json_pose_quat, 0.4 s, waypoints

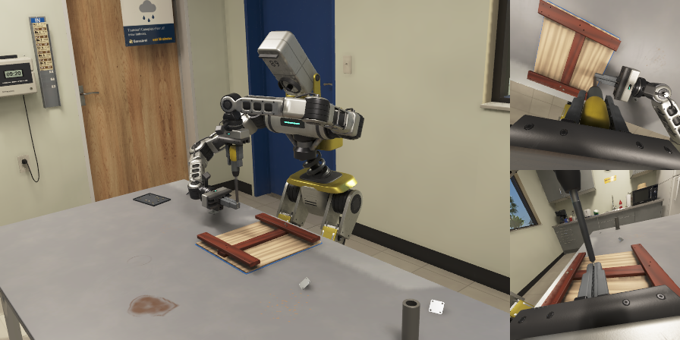R 438 -11 872, 0 100 -9, 100 0 0, 1. L 438 -1 1035, 1 0 -100, 0 -100 0, 34. Base. Camera 1685 1253 1529, -70 -65 -29, -67 74 -5
{"right": {"position": [0.438, -0.011, 0.872], "rotation": [0.476, -0.522, -0.522, -0.477], "gripper": 0.001}, "left": {"position": [0.438, -0.001, 1.035], "rotation": [0.001, 1.000, 0.002, 0.004], "gripper": 0.034}, "base": [0.000, 0.000, 0.000]}

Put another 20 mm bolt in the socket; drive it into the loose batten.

{"right": {"position": [0.438, -0.010, 0.875], "rotation": [0.478, -0.519, -0.521, -0.480], "gripper": 0.000}, "left": {"position": [0.438, -0.001, 1.030], "rotation": [0.003, 1.000, 0.002, 0.004], "gripper": 0.025}}
